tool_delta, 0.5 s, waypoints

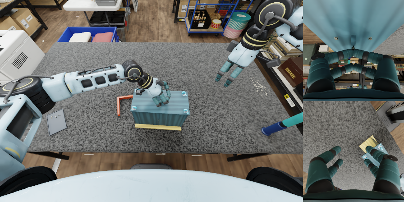R 294 349 330, 0 100 0, -71 0 -70, 56, tips 19 -36 131, 19 36 131, -19 36 131, -19 -36 131. L 76 480 314, 67 74 -4, 6 0 100, 0, tips 19 5 109, 19 -7 110, -19 -5 109, -19 6 109. Base. Head 0 58. Camera 1452, 0 85 53, 100 0 0

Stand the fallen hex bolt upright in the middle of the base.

R500500500500500500501t500500500i500500500m500500500r500500500 L504500505t500496497i500506495m500505497r500495497 B500500500
